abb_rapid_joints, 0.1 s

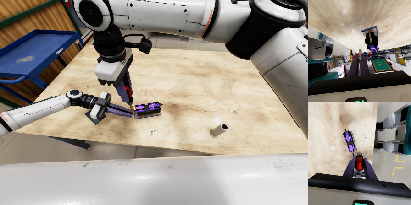R joints 99 -3 -86 83 99 -94 12, 391 92 267, 0 0 -100, -97 26 1, 30. L joints 50 56 -80 87 146 -60 -106, 393 112 110, -16 -92 -37, 98 -17 0, 9. Torso joints 387. Base. Head -2 56. Camera 141 -3 584, 56 -2 -83, -4 -100 0
T_ROB_R: MoveAbsJ [98.8,-2.7,-86.2,83.4,98.6,-93.9,11.6], vmax, fine, tool0;
T_ROB_R: g_MoveTo 30.3;
T_ROB_L: MoveAbsJ [50.3,55.6,-79.7,87.3,145.7,-60.2,-105.6], vmax, fine, tool0;
T_ROB_L: g_MoveTo 8.6;
Set_torso [387.4];
Set_base [0.0,0.0,0.0];
Set_head [-2.1,56.1];

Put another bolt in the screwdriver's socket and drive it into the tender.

T_ROB_R: MoveAbsJ [98.8,-2.6,-86.4,81.8,98.4,-94.5,9.8], vmax, fine, tool0;
T_ROB_R: g_MoveTo 20.3;
T_ROB_L: MoveAbsJ [51.0,58.2,-79.0,87.5,145.4,-61.7,-103.8], vmax, fine, tool0;
T_ROB_L: g_MoveTo 21.6;
